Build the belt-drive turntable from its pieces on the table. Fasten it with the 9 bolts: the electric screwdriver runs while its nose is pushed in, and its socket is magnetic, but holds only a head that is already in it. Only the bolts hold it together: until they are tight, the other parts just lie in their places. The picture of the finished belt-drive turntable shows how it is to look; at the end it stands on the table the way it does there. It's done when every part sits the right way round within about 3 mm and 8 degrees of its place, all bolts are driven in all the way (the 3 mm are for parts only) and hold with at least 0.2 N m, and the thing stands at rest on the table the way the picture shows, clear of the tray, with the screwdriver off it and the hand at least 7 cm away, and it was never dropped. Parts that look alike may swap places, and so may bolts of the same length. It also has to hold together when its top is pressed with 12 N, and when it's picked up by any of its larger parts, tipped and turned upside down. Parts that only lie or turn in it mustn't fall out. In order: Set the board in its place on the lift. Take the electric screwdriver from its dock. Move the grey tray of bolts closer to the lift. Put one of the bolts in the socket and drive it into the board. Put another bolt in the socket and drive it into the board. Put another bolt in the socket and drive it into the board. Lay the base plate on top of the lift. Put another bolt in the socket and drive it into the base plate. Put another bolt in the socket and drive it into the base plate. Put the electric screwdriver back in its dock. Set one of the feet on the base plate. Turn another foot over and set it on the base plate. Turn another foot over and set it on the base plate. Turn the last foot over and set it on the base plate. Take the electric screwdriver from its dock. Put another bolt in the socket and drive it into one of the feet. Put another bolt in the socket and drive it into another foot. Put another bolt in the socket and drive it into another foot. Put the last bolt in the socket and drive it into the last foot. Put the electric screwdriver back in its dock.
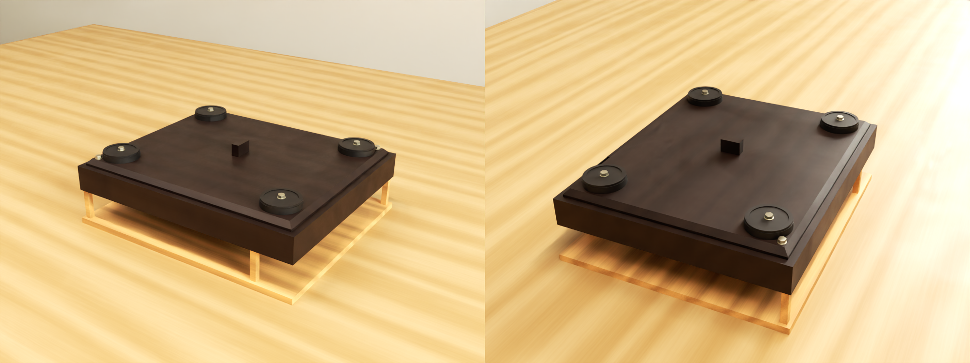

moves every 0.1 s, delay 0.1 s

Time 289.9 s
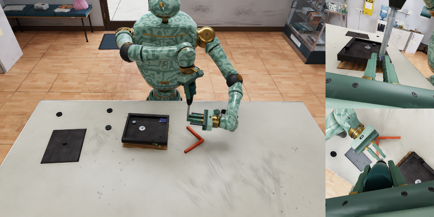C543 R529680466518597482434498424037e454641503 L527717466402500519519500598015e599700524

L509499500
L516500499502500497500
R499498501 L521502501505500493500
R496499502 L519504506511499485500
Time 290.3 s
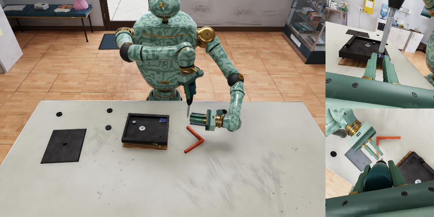C543 R529680466518597482434498424037e454641503 L532717466402502519518497598015e601699524

R491501504500501500500 L513507511516497478503
R481504507 L510508514517495475500
R471505510500501500500 L509508514517494475496
R462506513500502500500 L509507512518492475500
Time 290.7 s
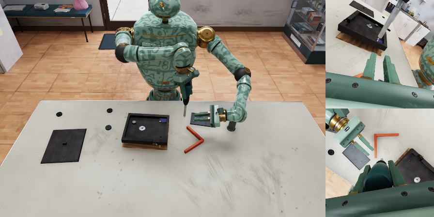C543 R524682468518597481434498425037e449641502 L538721470406530517507470595014e611692528

R456507516500502500500 L510508512517490475500
R458509516501502500500e455508501 L511508513516489475500
R464511514 L511507512515487475500
R476515509501501501500 L512507511514485475500
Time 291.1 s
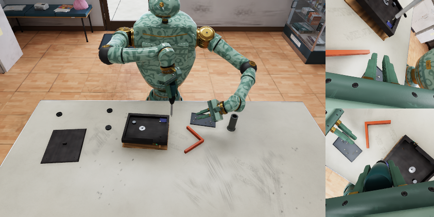C543 R506686475518596481431498427037e429644502 L543724476421559514477450583013e618684532

R488519504 L511507512513484476503
R496518501 L511506513511483476500
R499513500 L512506512510481476495
R499506501 L512506512508480476500
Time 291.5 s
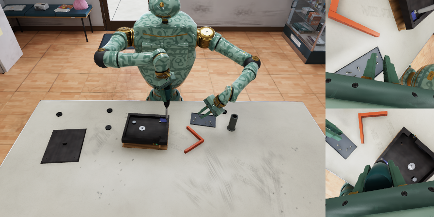C543 R501694476517597481431498428037e422649502 L548727481444582509440452564015e621677533

L513505512507479477500
L514504512505478477500
L514505512503478477500
L513508513502478478500
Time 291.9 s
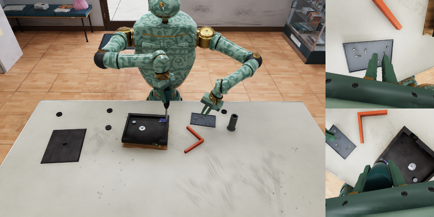C543 R501695476517597481431498428037e422650502 L554730486473596504410474536011e622672532

L513512512500478479500
L510519509499483484500
L504525505500491491500e493506493
R500499501 L502522502500496496500
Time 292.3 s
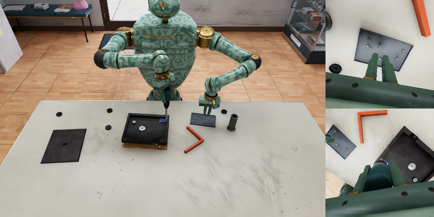C543 R501695476517597481431498428037e422650502 L558737490499600499400499509011e620672529

L501514501
L500508501
hold
L500500501
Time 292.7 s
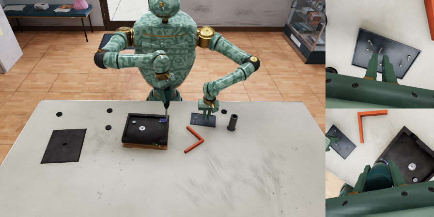C543 R501695476517597481431498428037e422650502 L559742490501600499400501507011e619674528

hold
hold
L500499501
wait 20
R500499501
R500500501
R500501502
R499503502
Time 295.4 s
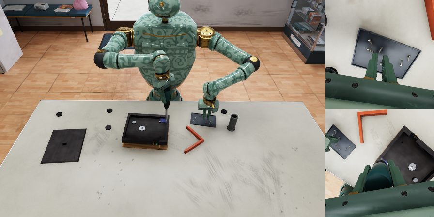C543 R501695476517597481431498428037e422650502 L559742490501600499400501507011e619674528

R499504501
R499503500
R500503501
R500503501
